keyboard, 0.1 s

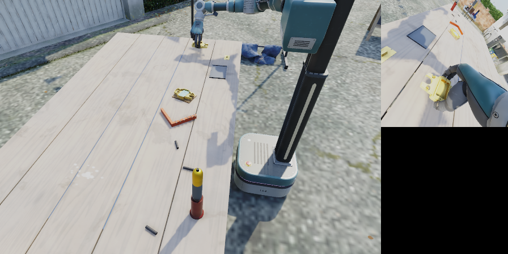R 53 712 1565, 0 100 0, -24 0 -97, 64, tips 15 4 124, 24 83 125, 6 83 125, -10 43 56, -22 42 51. Base. Camera 1538, 0 69 73, 100 1 0

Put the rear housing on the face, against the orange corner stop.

> r7 e1 x15
